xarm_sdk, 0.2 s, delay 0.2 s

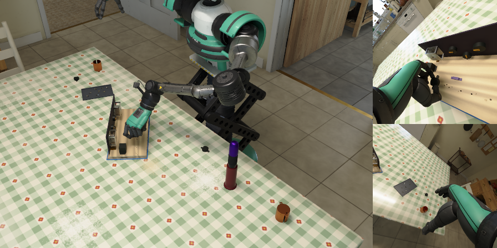R 317 -440 319, 0 0 -100, 100 0 0, 96, tips 15 -12 123, 21 106 124, 4 106 125, -13 107 122, -28 104 102. L 511 128 44, 0 1 -100, -99 -17 0, 11, tips 17 -29 106, 17 -65 108, 6 -45 63, -10 -43 56, -22 -42 51. Base. Camera 989 1219 1069, -43 -64 -63, -83 56 -1
right.set_servo_cartesian([317.1, -439.7, 318.9, 179.9, 0.2, 90.0])
right.set_gripper_position(850)
right.move_thumb(14.9, -11.9, 123.1)
right.move_index(21.1, 105.6, 124.2)
right.move_middle(3.9, 106.2, 125.3)
right.move_ring(-12.6, 106.7, 121.6)
right.move_little(-28.2, 104.4, 102.2)
left.set_servo_cartesian([510.7, 127.7, 44.1, 179.8, 0.5, -80.4])
left.set_gripper_position(98)
left.move_thumb(16.9, -28.7, 106.1)
left.move_index(17.5, -64.8, 107.8)
left.move_middle(6.3, -44.8, 62.8)
left.move_ring(-9.9, -42.8, 55.9)
left.move_little(-21.8, -41.9, 50.6)
base.move(0.0, 0.0, 0.0)

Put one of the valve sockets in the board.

right.set_servo_cartesian([317.4, -439.7, 318.6, 179.9, 0.2, 90.0])
left.set_servo_cartesian([502.7, 113.6, 42.6, 179.9, 0.1, -109.9])
left.set_gripper_position(0)
left.move_thumb(16.7, -33.6, 103.3)
left.move_index(18.5, -56.8, 104.4)
left.move_middle(6.3, -44.8, 62.6)
left.move_ring(-10.1, -43.1, 55.7)
left.move_little(-21.4, -41.9, 50.5)
